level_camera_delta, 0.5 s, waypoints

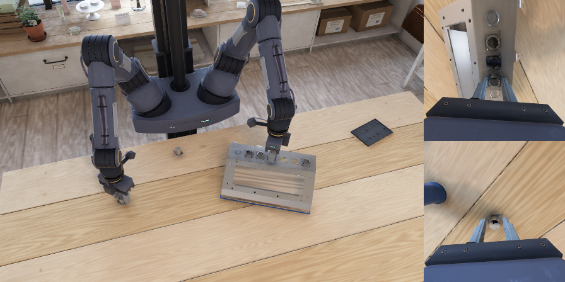R -324 1061 687, 0 100 0, 89 0 -45, 38. L 209 969 799, 0 100 0, 33 0 95, 31. Base. Camera 1092, 0 75 67, 100 1 0

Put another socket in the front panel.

R500503499499500500462 L500500500499500499497 B500500500
